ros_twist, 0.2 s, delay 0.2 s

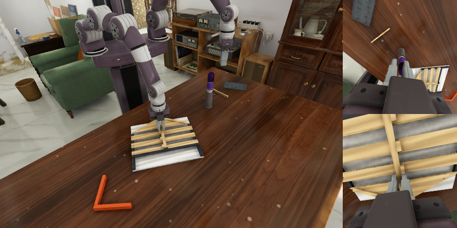R 487 -27 793, 1 0 -100, -28 -96 0, 12. L 448 371 1028, 1 0 -100, 84 -55 1, 18. Base. Camera 1127 -267 1423, -70 33 -63, 47 88 -5

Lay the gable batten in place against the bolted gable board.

right_twist: {linear: {x: 0.001, y: -0.004, z: 0.084}, angular: {x: 0.00, y: -0.02, z: -0.04}}
right_gripper: {position: 0.027}
left_twist: {linear: {x: -0.067, y: 0.078, z: -0.164}, angular: {x: 0.00, y: 0.01, z: -0.67}}
left_gripper: {position: 0.044}
cmd_vel: {linear: {x: 0.000, y: 0.000}, angular: {z: 0.00}}
